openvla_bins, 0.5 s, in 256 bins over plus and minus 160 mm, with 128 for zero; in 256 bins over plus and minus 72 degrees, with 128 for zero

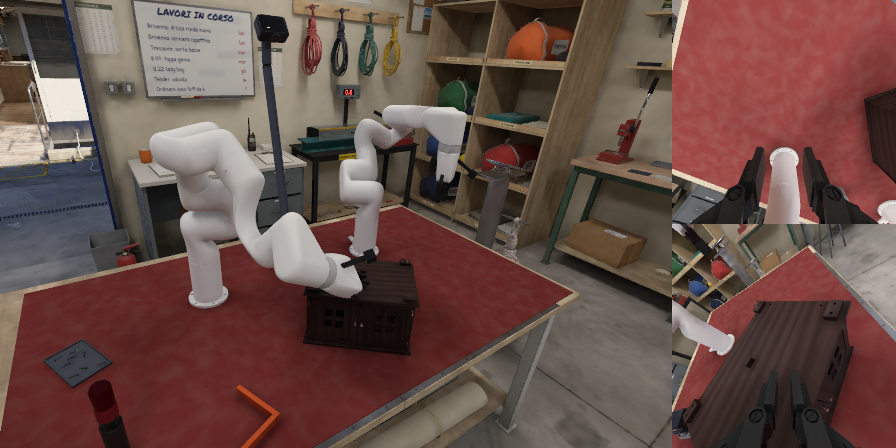R 61 148 948, 59 25 77, 34 79 -51, 13. L 385 -118 1317, -5 91 42, -44 36 -82, 40. Camera 762, 5 -90 -42

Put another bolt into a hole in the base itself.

67 151 71 134 134 162 38 128 128 128 128 128 128 113
